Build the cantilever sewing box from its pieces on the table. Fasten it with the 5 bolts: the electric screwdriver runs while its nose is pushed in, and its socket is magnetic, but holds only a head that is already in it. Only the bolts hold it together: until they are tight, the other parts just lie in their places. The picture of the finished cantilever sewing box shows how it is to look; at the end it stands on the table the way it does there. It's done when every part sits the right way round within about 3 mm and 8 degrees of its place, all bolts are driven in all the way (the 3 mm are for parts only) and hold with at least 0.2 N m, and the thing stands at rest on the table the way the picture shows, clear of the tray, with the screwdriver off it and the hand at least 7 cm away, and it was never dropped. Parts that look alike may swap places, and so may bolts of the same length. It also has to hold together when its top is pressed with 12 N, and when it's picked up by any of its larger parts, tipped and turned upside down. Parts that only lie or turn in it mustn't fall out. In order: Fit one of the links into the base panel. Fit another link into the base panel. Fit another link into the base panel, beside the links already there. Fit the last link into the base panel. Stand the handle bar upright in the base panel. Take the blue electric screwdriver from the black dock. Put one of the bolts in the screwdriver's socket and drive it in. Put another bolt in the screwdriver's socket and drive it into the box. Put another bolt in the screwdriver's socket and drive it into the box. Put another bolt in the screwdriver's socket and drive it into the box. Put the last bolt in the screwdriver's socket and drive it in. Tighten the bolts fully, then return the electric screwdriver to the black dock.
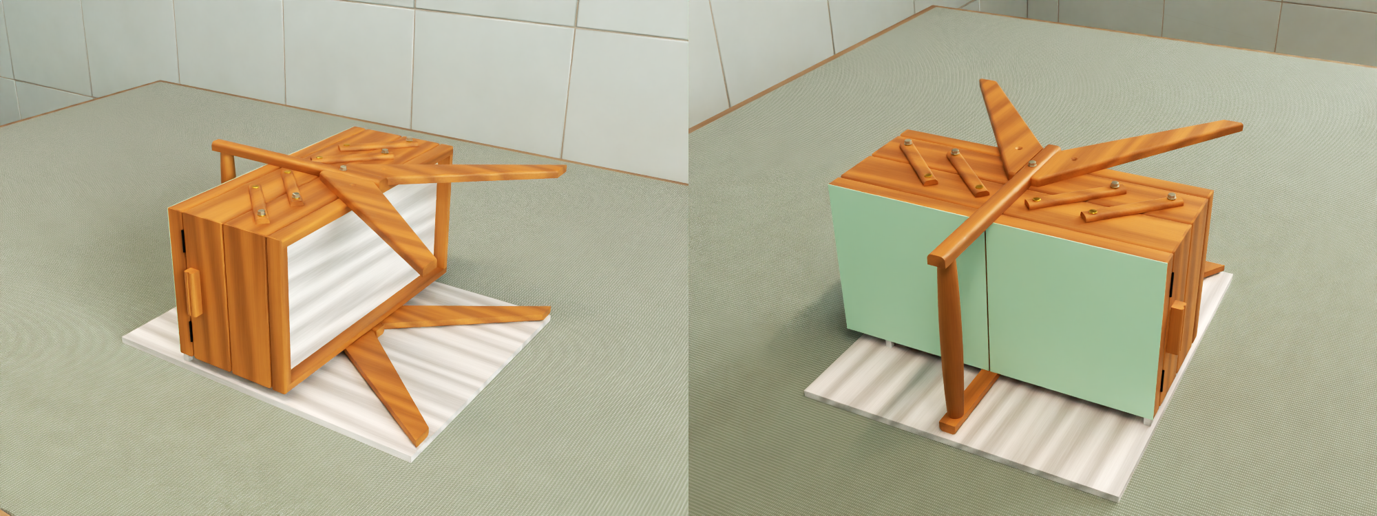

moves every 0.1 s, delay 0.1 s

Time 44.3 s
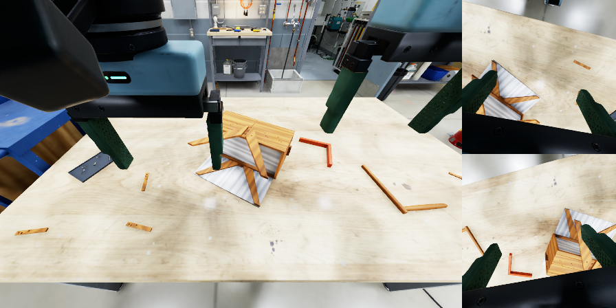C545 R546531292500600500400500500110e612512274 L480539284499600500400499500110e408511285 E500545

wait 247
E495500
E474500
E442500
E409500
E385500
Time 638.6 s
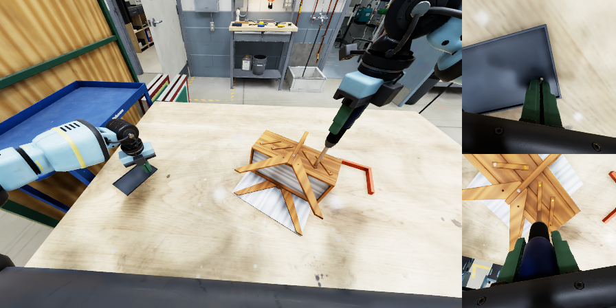C548 R567560325500600501589499545034e620522271 L412636348500600501585499552002e380560280 E503548

hold
hold
hold
R500498500 L500493500
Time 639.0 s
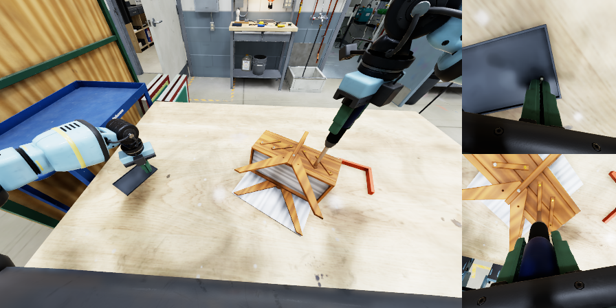C548 R567560325500600501589499545034e620522271 L412636348500600501585499552002e380560280 E503548

R500489499 L500483500
R496479492500498501500 L504473499500504498500
R490468481500496503500 L509467497500510496500
R480471474501492507500 L514468493500516494500
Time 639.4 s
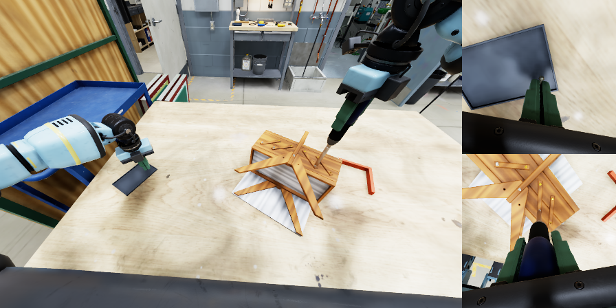C548 R566556323500600501589500546034e619520270 L412629347501600501586498550002e379557278 E503548

R471481473502487511500 L518473490500521492500
R464490478502484514500e503501497 L522479489501524491500
R460494483503484514500 L525484490502524490500
R456498488504484514500 L527487489503524490500
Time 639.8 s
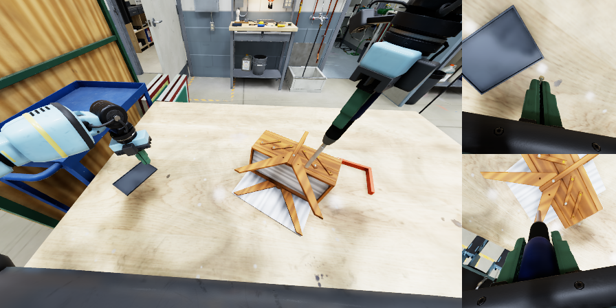C548 R555547313485599502579511561034e621519268 L420617343513599500597488522002e376553276 E503548

R454503491505484514500 L528487487504524490500
R453507495505485515500 L529490487505524490500
R453508499506485515500e490512513 L528491488505523490500e499499498
R456508505507486514500 L528493489506523490500
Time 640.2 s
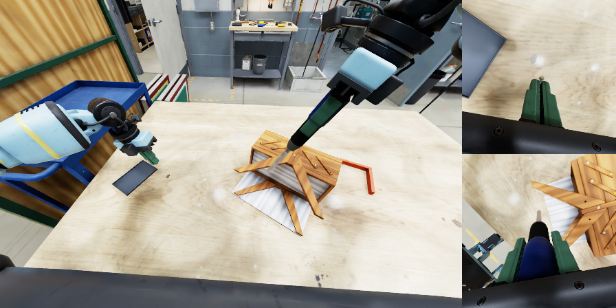C548 R535548309464593503559521578034e618523272 L432611338527596499595473485002e374554275 E503548

R460507509508487513500 L528494490508523490500
R469506515507490511500 L528495489508522490500
R477503520505492508500 L529493488509522490500
R486502519503496505500 L530493488510522490500
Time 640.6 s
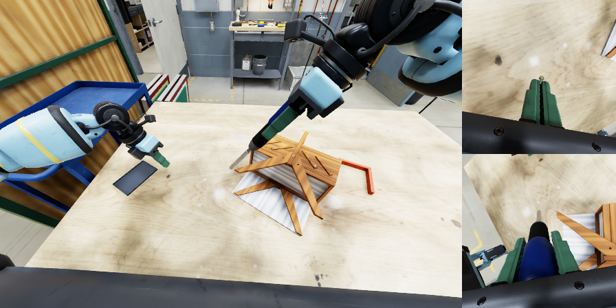C548 R518552312447585503539521590034e613529279 L445608333540591498579464450002e374555274 E503548

R494501514502498502500 L529493488511522490500
R498500508 L529492488511521490500
L529493488512520490500
L530492489513520489500
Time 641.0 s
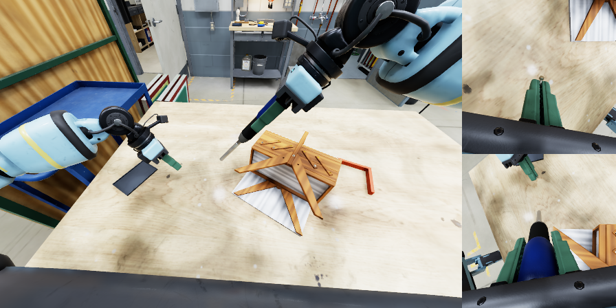C548 R514553319443582503533519592034e609531282 L457605328553585497552465422002e375558274 E503548

L529492490514520489500e503505503
R500499501500500501500e501498499 L528491491514519490500
L527489492515518490500
L528486492515517490500
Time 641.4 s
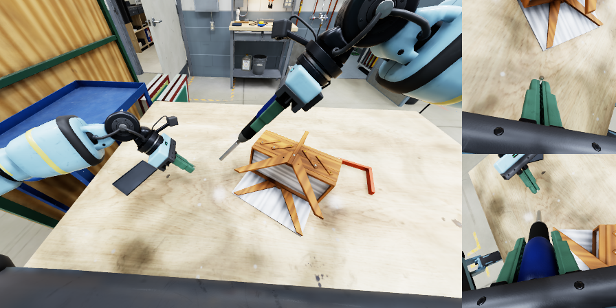C548 R514552319443582503533520592034e609531282 L470601323564577496521477405002e376560275 E503548

L528484492514515491500
L526482494510511493500
L525481496506507496500
L519483498503503498500
